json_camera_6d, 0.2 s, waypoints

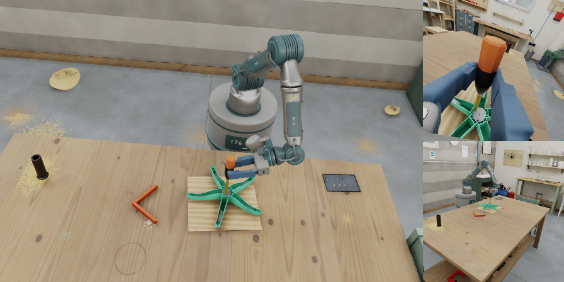R 63 97 1447, -98 21 6, -11 -70 71, 31. Base. Camera 1283, 6 -71 -70
{"arm": {"position": [0.063, 0.097, 1.447], "rotation": [-0.190, -0.684, -0.705, -0.108, -0.699, 0.707], "gripper": 0.031}, "base": [0.000, 0.000, 0.000]}

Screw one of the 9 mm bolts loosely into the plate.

{"arm": {"position": [0.064, 0.097, 1.447], "rotation": [-0.189, -0.685, -0.704, -0.108, -0.698, 0.708], "gripper": 0.022}, "base": [0.000, 0.000, 0.000]}
